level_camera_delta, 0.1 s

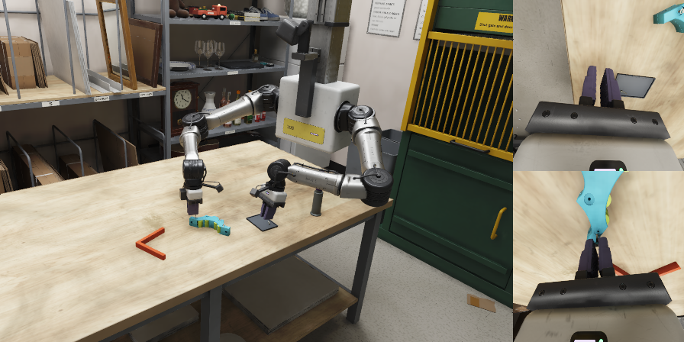R -191 765 1374, 0 100 0, 35 0 -94, 6. L 88 717 1291, -18 98 -12, -55 0 83, 11. Base. Camera 834, 3 39 92, 100 -7 0

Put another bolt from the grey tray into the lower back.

R500500499501500498494 L500500500 B500500500
